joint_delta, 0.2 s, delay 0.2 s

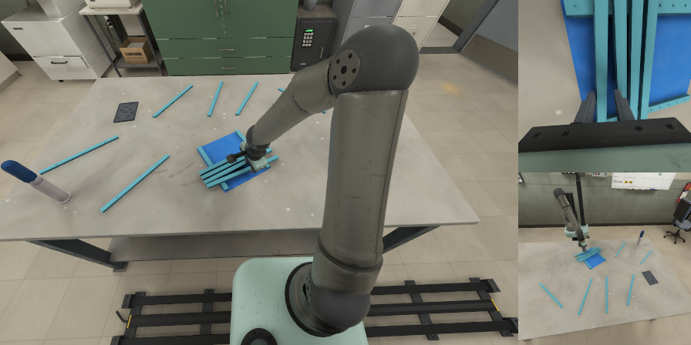R joints 4 30 29 124 -39 16 -67, 485 176 33, 25 16 -96, 81 51 29, 30. Torso joints 431. Base. Camera 4 149 671, 57 -1 -82, -2 -100 0

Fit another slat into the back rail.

R498512503480501511496499
